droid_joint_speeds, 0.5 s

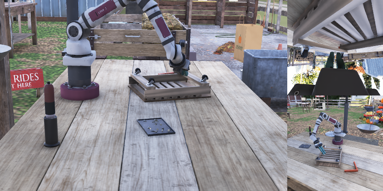R joints 20 51 98 51 73 22, 468 50 98, 29 80 -53, -91 41 12, 6. Camera 271 -1607 475, 1 96 -28, 100 0 2

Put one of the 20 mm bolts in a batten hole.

[-0.62, -0.12, -0.42, -1.15, 0.23, 0.59, 0.93]
